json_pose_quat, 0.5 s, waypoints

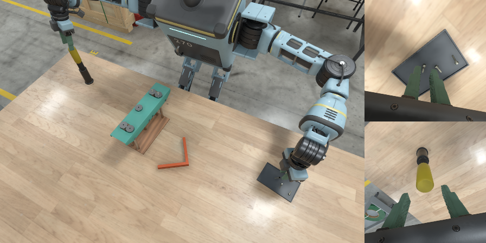R 395 -506 249, 21 -7 -98, 34 94 0, 58. L 465 571 55, 0 0 -100, 89 46 0, 17. Base. Camera 904 369 901, -47 -27 -84, -46 89 -2
{"right": {"position": [0.395, -0.506, 0.249], "rotation": [0.109, 0.174, 0.979, -0.018], "gripper": 0.058}, "left": {"position": [0.465, 0.571, 0.055], "rotation": [0.001, 0.518, 0.855, 0.002], "gripper": 0.017}, "base": [0.000, 0.000, 0.000]}

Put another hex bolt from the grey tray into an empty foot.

{"right": {"rotation": [0.108, 0.174, 0.979, -0.018]}, "left": {"position": [0.463, 0.570, 0.017], "rotation": [0.000, 0.500, 0.866, 0.001]}}
